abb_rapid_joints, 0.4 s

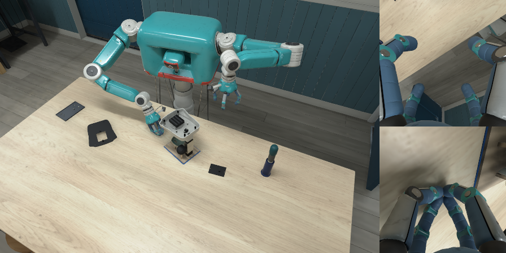R joints 61 35 -89 109 -144 46 -92, 385 -7 15, 28 49 -82, 90 17 40, 4, tips 0 -8 123, 9 0 124, 0 9 123, -8 0 123. L joints 72 90 -51 130 -72 95 -31, 328 331 297, -1 1 -100, 0 -100 -1, 83, tips 0 48 123, 49 0 123, 0 -48 123, -49 0 123. Torso joints 444. Base. Camera 1210 449 1079, -64 -22 -74, -31 95 -1
T_ROB_R: MoveAbsJ [61.0,34.6,-89.2,109.2,-144.4,46.5,-92.1], vmax, fine, tool0;
T_ROB_R: g_MoveTo 3.7;
T_ROB_R: Set_thumb [0.0,-7.8,122.6];
T_ROB_R: Set_index [8.8,0.0,123.6];
T_ROB_R: Set_middle [0.0,9.3,123.3];
T_ROB_R: Set_ring [-8.0,0.0,123.3];
T_ROB_L: MoveAbsJ [71.5,90.0,-51.0,130.4,-71.7,94.5,-30.6], vmax, fine, tool0;
T_ROB_L: g_MoveTo 83.3;
T_ROB_L: Set_thumb [0.0,48.4,123.0];
T_ROB_L: Set_index [48.6,0.0,123.0];
T_ROB_L: Set_middle [0.0,-48.3,123.0];
T_ROB_L: Set_ring [-48.7,0.0,123.2];
Set_torso [444.4];
Set_base [0.0,0.0,0.0];

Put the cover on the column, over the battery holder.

T_ROB_R: MoveAbsJ [59.1,39.4,-89.6,114.6,-146.8,46.9,-91.4], vmax, fine, tool0;
T_ROB_R: g_MoveTo 4.9;
T_ROB_R: Set_thumb [0.0,-9.3,123.4];
T_ROB_R: Set_index [8.6,0.0,123.5];
T_ROB_R: Set_middle [0.0,8.5,123.2];
T_ROB_R: Set_ring [-9.1,0.0,122.3];
T_ROB_L: g_MoveTo 83.7;
T_ROB_L: Set_thumb [0.0,49.1,122.9];
T_ROB_L: Set_index [48.3,0.0,122.7];
T_ROB_L: Set_middle [0.0,-49.0,122.9];
T_ROB_L: Set_ring [-49.0,0.0,123.2];
Set_base [0.1,0.0,0.0];
